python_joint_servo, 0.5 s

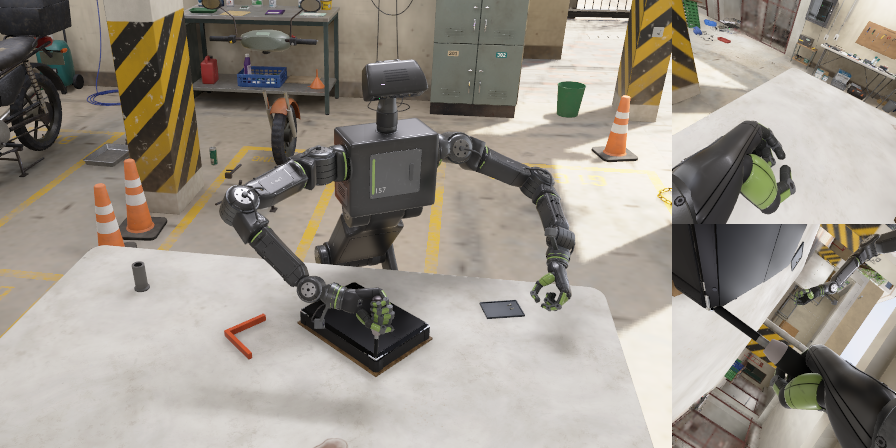R joints 91 61 -122 97 -130 -28 121, 579 -205 185, 96 27 -11, -28 96 -8, 0, tips 35 63 103, 20 37 69, 5 34 70, -9 31 64, -22 32 60. L joints 18 64 -32 99 87 -31 43, 504 267 90, 10 -79 -61, -96 -23 13, 2, tips 18 -35 106, 18 -60 108, 6 -43 74, -10 -40 66, -21 -39 60. Torso joints 396. Base. Camera 1748 -711 1147, -84 27 -47, 31 95 -1
right.servo_j([1.584, 1.063, -2.134, 1.685, -2.271, -0.491, 2.110])
right.gripper.move(0.000)
right.move_thumb(0.035, 0.063, 0.103)
right.move_index(0.020, 0.037, 0.069)
right.move_middle(0.005, 0.034, 0.070)
right.move_ring(-0.009, 0.031, 0.064)
right.move_little(-0.022, 0.032, 0.060)
left.servo_j([0.316, 1.109, -0.556, 1.729, 1.517, -0.535, 0.744])
left.gripper.move(0.002)
left.move_thumb(0.018, -0.035, 0.106)
left.move_index(0.018, -0.060, 0.108)
left.move_middle(0.006, -0.043, 0.074)
left.move_ring(-0.010, -0.040, 0.066)
left.move_little(-0.021, -0.039, 0.060)
torso.move(0.396)
base.move(0.000, 0.000, 0.000)

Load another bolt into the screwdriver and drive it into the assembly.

right.servo_j([1.573, 1.053, -2.125, 1.683, -2.261, -0.484, 2.097])
right.move_thumb(0.035, 0.065, 0.102)
right.move_index(0.020, 0.045, 0.058)
right.move_middle(0.005, 0.046, 0.059)
right.move_ring(-0.011, 0.042, 0.049)
right.move_little(-0.021, 0.041, 0.052)
left.servo_j([0.315, 1.109, -0.556, 1.730, 1.517, -0.534, 0.744])
left.move_middle(0.006, -0.043, 0.073)
left.move_ring(-0.010, -0.040, 0.065)
left.move_little(-0.021, -0.039, 0.059)
